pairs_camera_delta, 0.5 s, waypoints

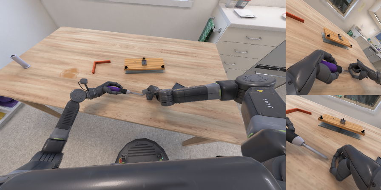R 29 10 658, -37 47 80, 3 -85 52, 0, tips 18 40 106, 20 50 107, 7 45 63, -10 43 56, -22 41 51. L -144 -30 604, 94 25 24, -2 73 -68, 23, tips 15 -26 124, 23 -64 125, 6 -64 125, -10 -43 56, -22 -42 51. Base. Head -3 53. Camera 557, 1 -53 -85

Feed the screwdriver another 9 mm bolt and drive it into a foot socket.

R: position x=+0 y=+0 z=+0 thumb thumb_x=+1 thumb_y=+5 thumb_z=-2 index index_x=+0 index_y=-3 index_z=-2 middle middle_x=+0 middle_y=+0 middle_z=+0 ring ring_x=+0 ring_y=+0 ring_z=+0 little little_x=+0 little_y=+0 little_z=+0 | L: position x=+0 y=+0 z=+0 grip=-15 thumb thumb_x=+2 thumb_y=-24 thumb_z=-8 index index_x=-1 index_y=+10 index_z=-3 middle middle_x=+0 middle_y=+9 middle_z=-3 ring ring_x=+0 ring_y=+0 ring_z=+0 little little_x=+0 little_y=+0 little_z=+0 | base forward=+0 left=+0 turn_left=+0.0
